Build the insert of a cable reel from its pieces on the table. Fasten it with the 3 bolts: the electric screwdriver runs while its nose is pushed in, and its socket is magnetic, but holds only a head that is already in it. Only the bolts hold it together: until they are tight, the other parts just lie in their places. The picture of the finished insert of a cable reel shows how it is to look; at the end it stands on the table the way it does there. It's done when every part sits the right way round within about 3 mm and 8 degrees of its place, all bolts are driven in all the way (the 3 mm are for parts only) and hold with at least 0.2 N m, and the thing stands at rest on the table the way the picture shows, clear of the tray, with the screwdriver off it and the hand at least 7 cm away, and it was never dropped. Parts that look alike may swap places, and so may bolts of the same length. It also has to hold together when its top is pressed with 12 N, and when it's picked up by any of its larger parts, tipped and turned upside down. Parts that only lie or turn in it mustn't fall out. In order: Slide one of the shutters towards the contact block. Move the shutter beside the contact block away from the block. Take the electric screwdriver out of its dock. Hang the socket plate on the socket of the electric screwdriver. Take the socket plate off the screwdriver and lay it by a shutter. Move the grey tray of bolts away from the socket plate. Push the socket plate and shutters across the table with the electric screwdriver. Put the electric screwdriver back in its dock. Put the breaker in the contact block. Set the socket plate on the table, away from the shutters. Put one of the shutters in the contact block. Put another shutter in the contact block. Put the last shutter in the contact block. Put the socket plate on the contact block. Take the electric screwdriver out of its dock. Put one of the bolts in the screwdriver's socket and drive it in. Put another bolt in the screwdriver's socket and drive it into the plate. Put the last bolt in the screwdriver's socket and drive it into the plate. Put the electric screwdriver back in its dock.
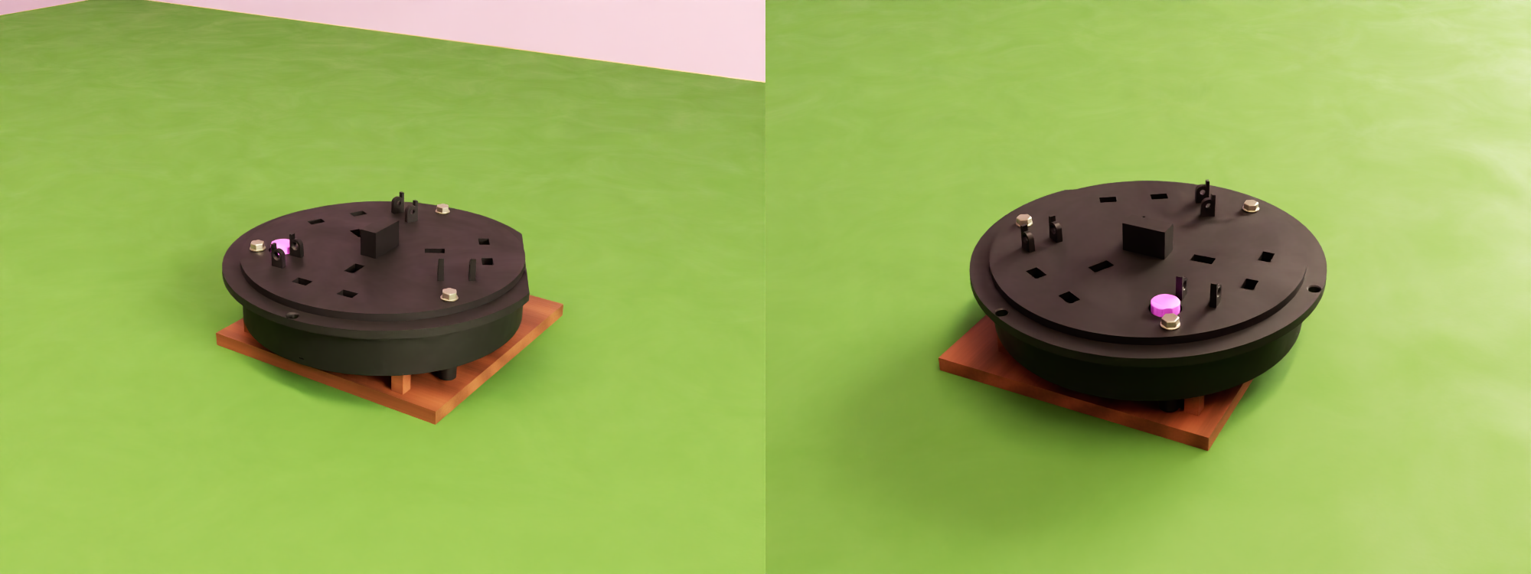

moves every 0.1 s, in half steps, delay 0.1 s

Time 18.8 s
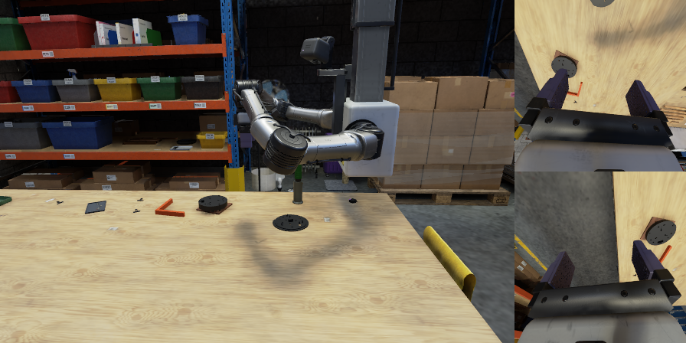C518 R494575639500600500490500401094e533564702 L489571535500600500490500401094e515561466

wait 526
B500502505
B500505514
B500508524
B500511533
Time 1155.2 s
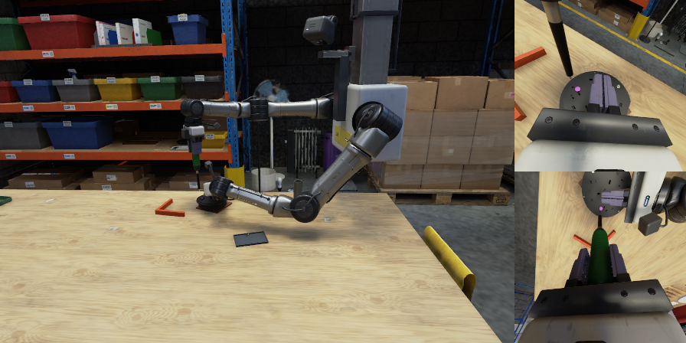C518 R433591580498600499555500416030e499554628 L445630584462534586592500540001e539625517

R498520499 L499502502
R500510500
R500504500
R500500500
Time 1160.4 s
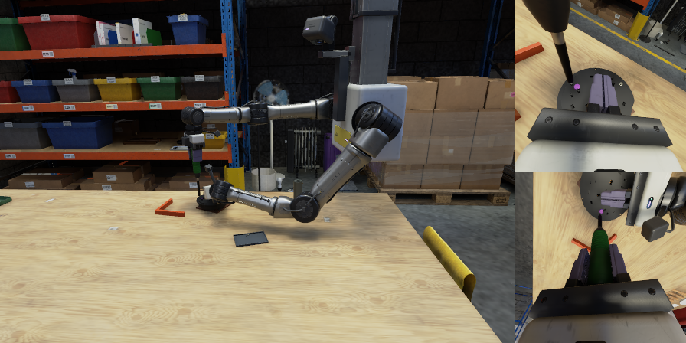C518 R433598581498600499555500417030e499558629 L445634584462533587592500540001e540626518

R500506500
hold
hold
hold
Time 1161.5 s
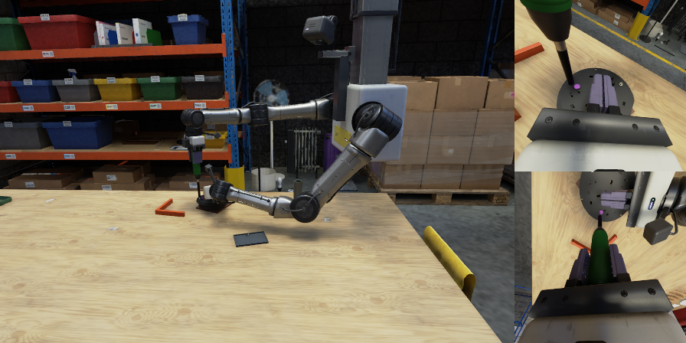C518 R432599581499600499555500417030e499559629 L445634584462533587592500540001e540625518

R502512501
R502510501
R502512501
R502512501
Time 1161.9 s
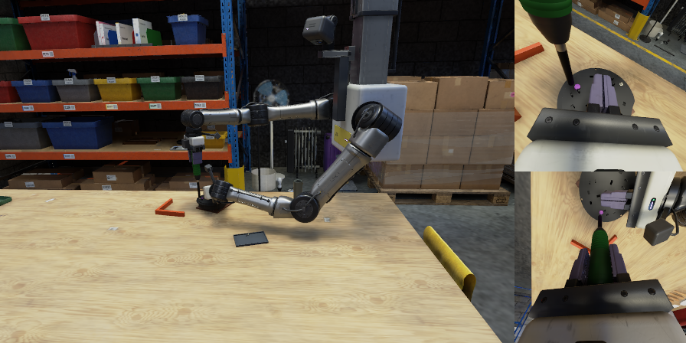C518 R432600581499600499555500416030e499559629 L445634584462533587592500540001e540625518

hold
R502512501
hold
R502512501
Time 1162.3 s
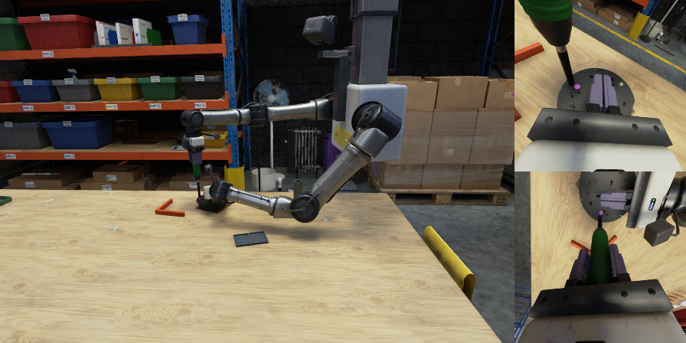C518 R432600580499600499555500417030e499559629 L445634584462533587592500540001e540626518

hold
R502512501
hold
R502514501
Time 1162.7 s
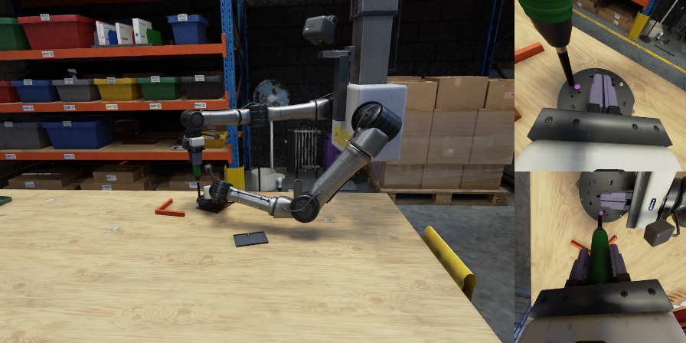C518 R432600580499600499555500417030e499559628 L445634584462533587592500540001e540626518

hold
hold
hold
hold
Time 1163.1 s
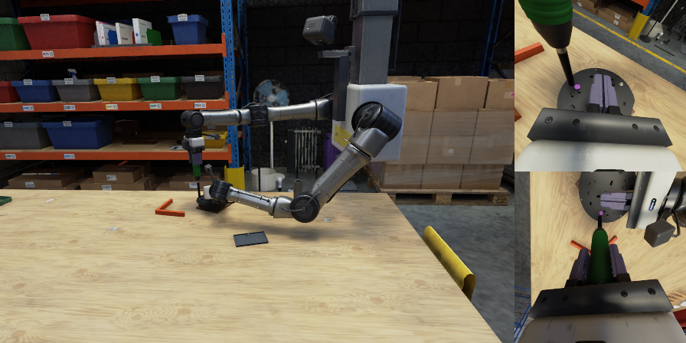C518 R432601580499600499555500417030e499559628 L445634584462533587592500540001e540626518

R502514501
hold
hold
hold
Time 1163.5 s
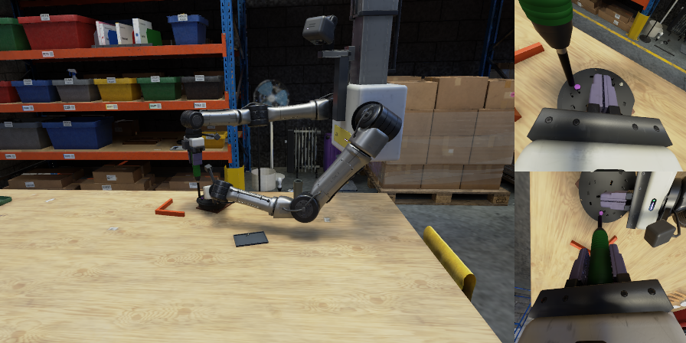C518 R432601580499600499555500417030e499559628 L445634584462533587592500540001e540626518

hold
hold
hold
R501514502
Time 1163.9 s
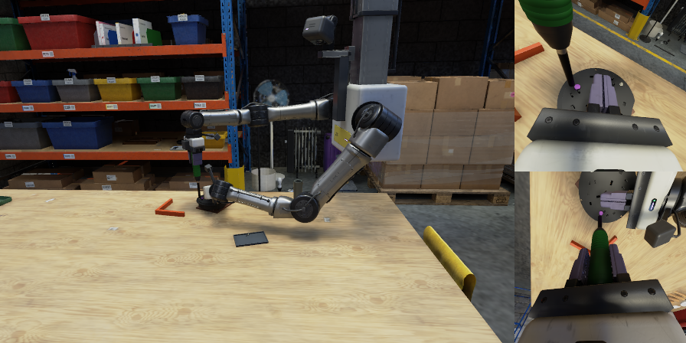C518 R432601580499600499555500417030e499559628 L445634584462533587592500540001e540626518

hold
hold
R502512501
hold
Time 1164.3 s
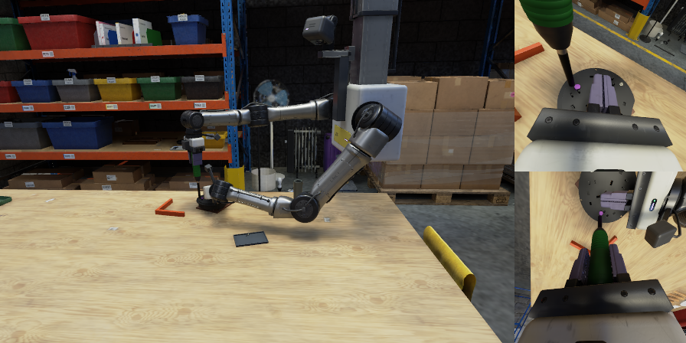C518 R432601580499600499555500417030e499560629 L445634584462533587592500540001e540626518

R502514501
hold
hold
hold
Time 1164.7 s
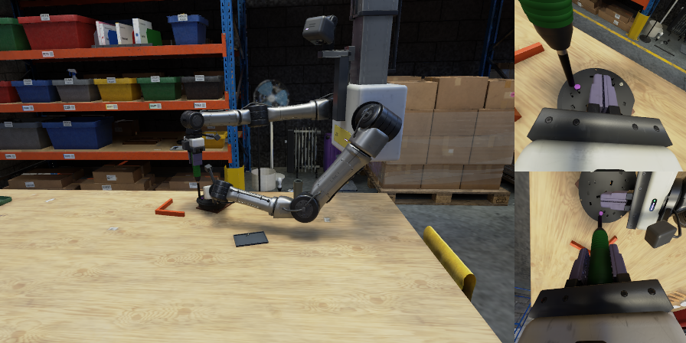C518 R432601580499600499555500417030e499560628 L445634584462533587592500540001e540626518

hold
hold
hold
R502514501
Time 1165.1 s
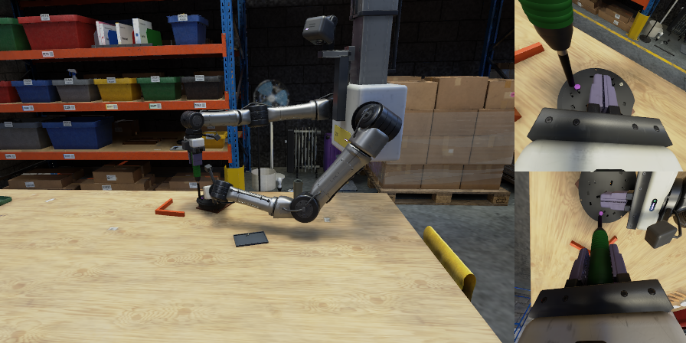C518 R432601580499600499555500417030e499560628 L445634584462533587592500540001e540626518

hold
hold
hold
hold
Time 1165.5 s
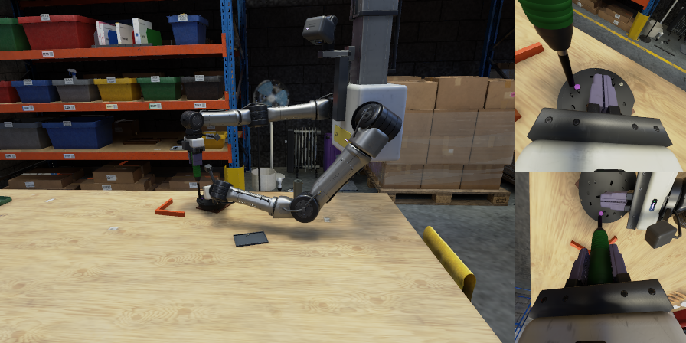C518 R432601580499600499555500417030e499560628 L445634584462533587592500540001e540626518

hold
hold
hold
Re518604455
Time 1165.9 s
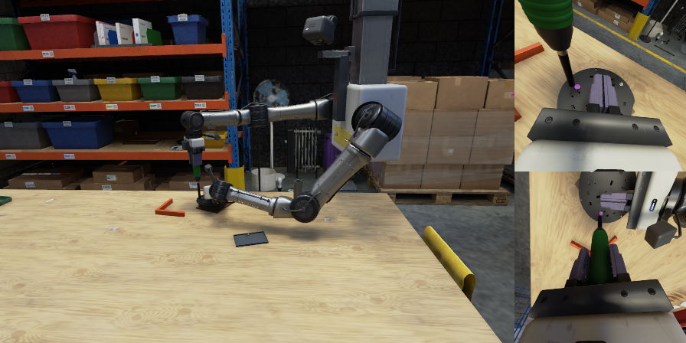C518 R432601580499600499555500417030e499560628 L445634584462533587592500540001e540626518

hold
hold
R499514510
R500510506
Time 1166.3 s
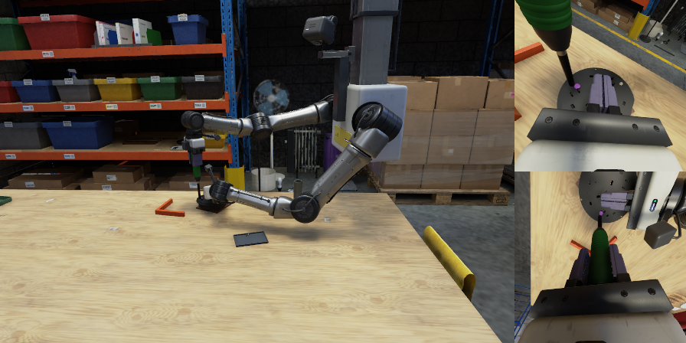C518 R432601580499600500555500417030e501572622 L445634584462533587592500540001e540626518

hold
hold
R502514501
hold
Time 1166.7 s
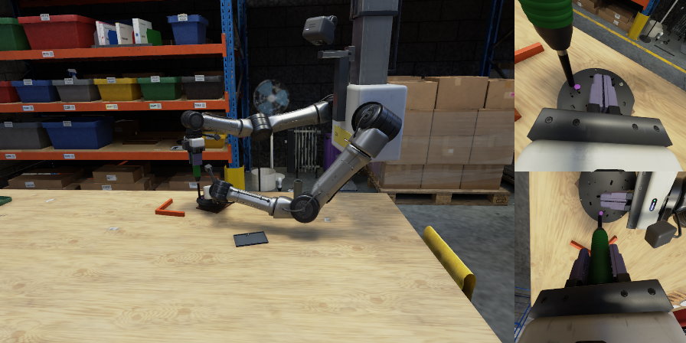C518 R432601580499600499555500417030e501572623 L445634584462533587592500540001e540626518

hold
hold
hold
hold
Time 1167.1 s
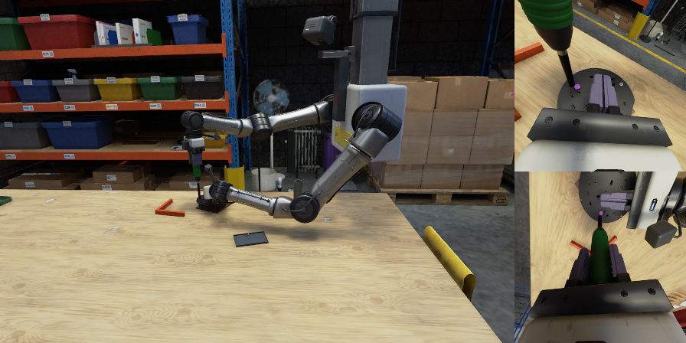C518 R432601580499600499555500417030e501572622 L445634584462533587592500540001e540626518

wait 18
R502510501
R502506501
R502502501
R502498501
R502494501
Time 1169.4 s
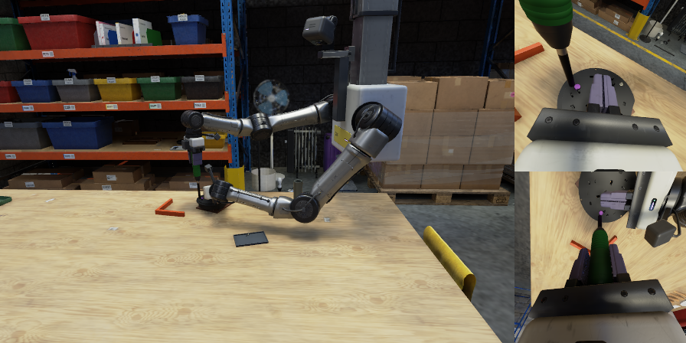C518 R432600580499600499555500417030e501571622 L445634584462533587592500540001e540626518

R502486501
R500474500
R499462502 L505512497
R502458501 L506510493
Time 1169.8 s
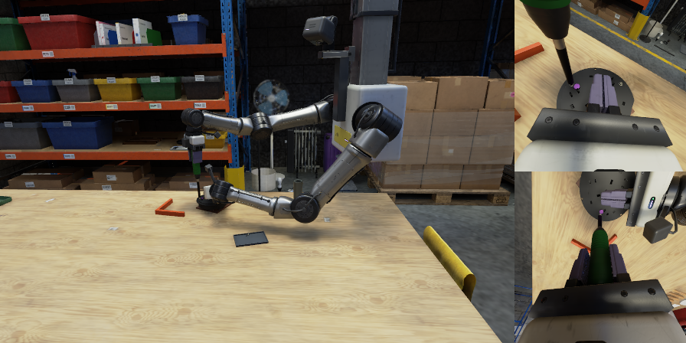C518 R432597581498600499555500416030e501569622 L445634584462533587592500540001e540626518

R502452501 L510506484496502499500
R502448499 L515502475
R506446502 L520498464490506497508
R511448505 L528496450483512495500
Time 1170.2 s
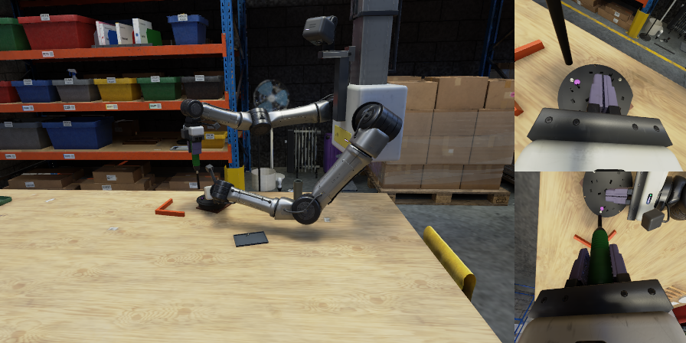C518 R433586581498600499555500417030e500563622 L447634580464535586592501539001e541627513

R523454516e496496536 L535498433471522492500
R541462525e497506565 L542506420459530489500e484472421
R558474530500500500500e498508586 L549512412449538490500
R569484523e501502587 L555516409444542491500
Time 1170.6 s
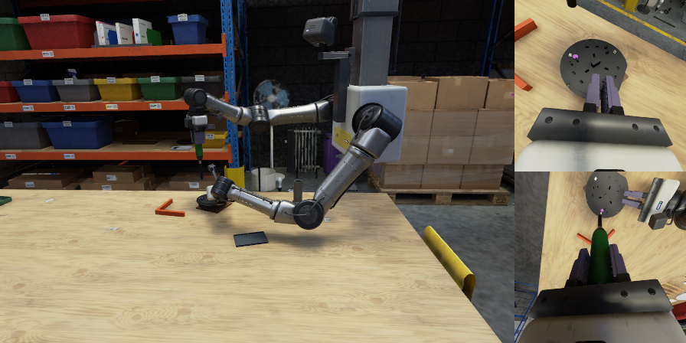C518 R439577584498600499555501416029e499563634 L455634566480556580598503522008e538622498

R566494501500500500500e503496565 L558520406439544494500
R555492471e501480527 L558516400438546500500
R539492446e497468495 L553518394437546504500
R523492430e495458472 L549516395440546509500
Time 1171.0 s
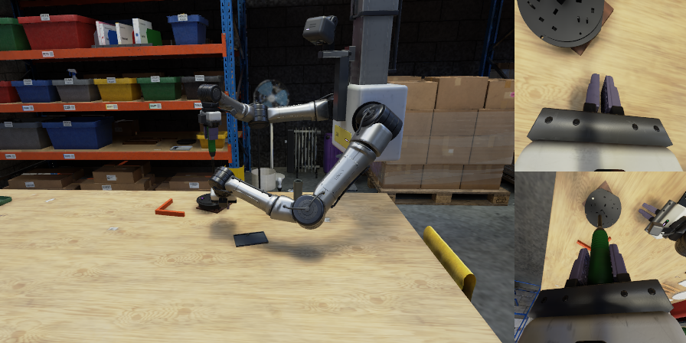C518 R452575583497600499555501417030e499560642 L467637545503586551599504489008e537614483

R513492435e495460465 L548514399441546513500e510468430
R508492455 L547508401441544517500
R503496474e500482485 L542508406447542521500
R501502490 L535516414453540522500
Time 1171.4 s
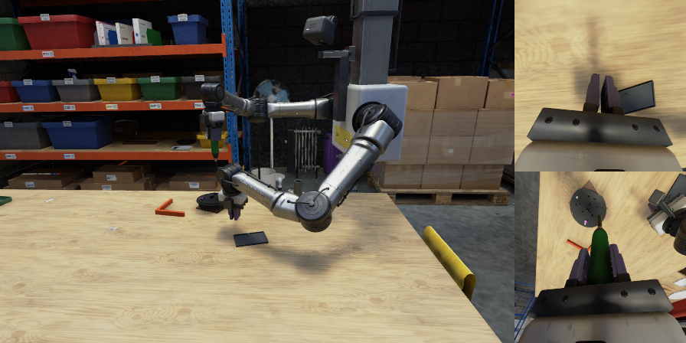C518 R455574571497600499555501417030e499554635 L477640524501600509590503456008e540608468

L529518431462532519500
L521520452474522514500
L512520472483514508500
L504518486
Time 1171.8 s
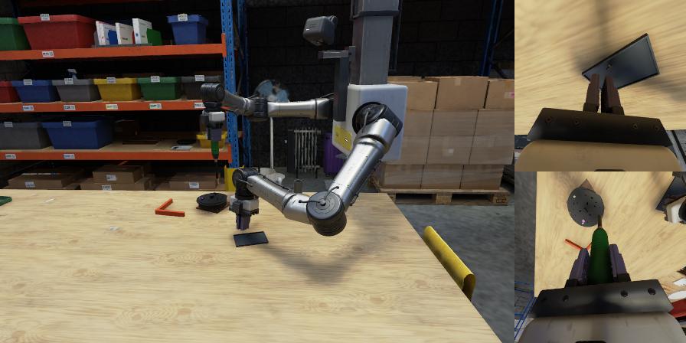C518 R455574570497600499555501417030e499553635 L483644510488598486578501438008e546605459

L501514496
L500508500
hold
hold
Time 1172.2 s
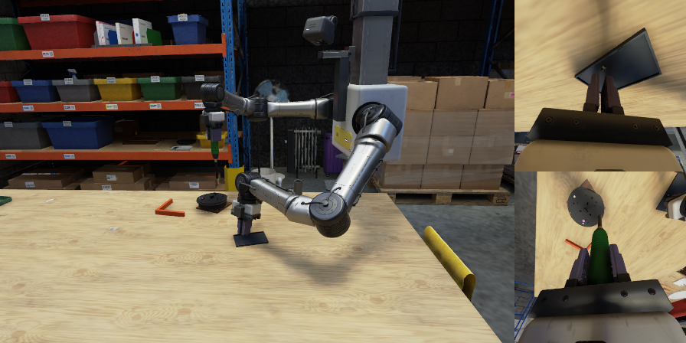C518 R455574570497600499555501417030e499553635 L483646509487598484577500437008e547606459

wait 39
L500502500
L498504499
L498508499500502500500
L500510500
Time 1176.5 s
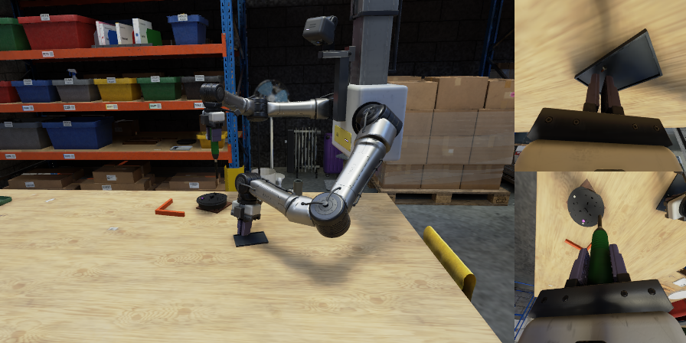C518 R455574570497600499555501417030e499553635 L483647509487598484577500436008e547606459

L500512500
L500512500
L500510500
hold
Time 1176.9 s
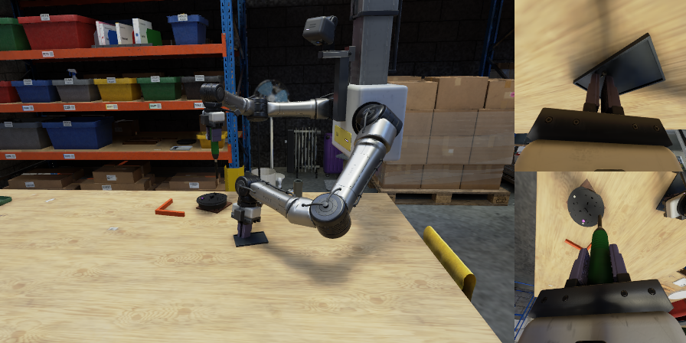C518 R455574570497600499555501417030e499553635 L483650509487598484577500436008e547607460

L498502499
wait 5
L500502500499500502497
hold
hold
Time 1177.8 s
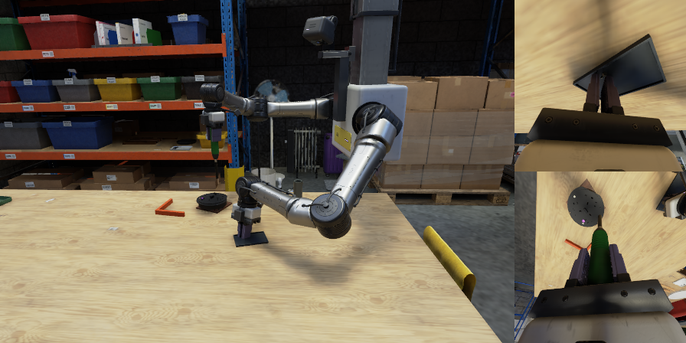C518 R455574570497600499555501417030e499553635 L483650509486598484577500436008e547607460

hold
L498502499500500500497
hold
hold
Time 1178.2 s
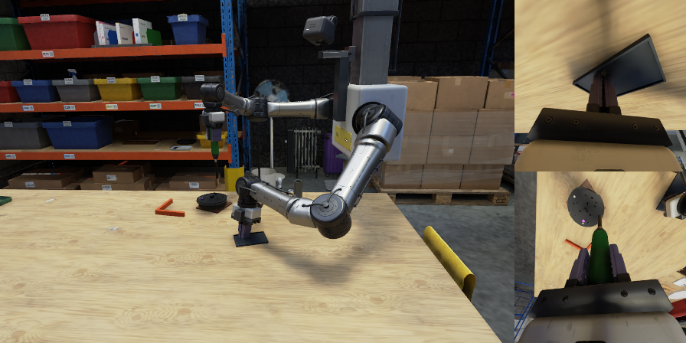C518 R455574570497600499555501417030e499553635 L483650509487598484577500436002e547607460

hold
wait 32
L500498500
L499494502
L499484504502500499500
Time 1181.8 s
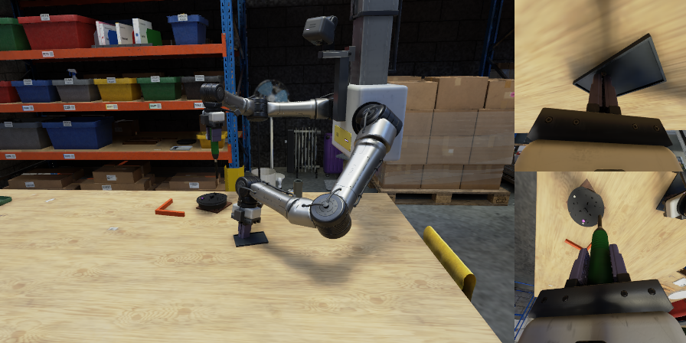C518 R455574570497600499555501417030e499553635 L483649509486598484577500436002e547607460

L496476507507498496500
L491474516515494492500
L487476532525488486500e481496516
L479478548537482479500
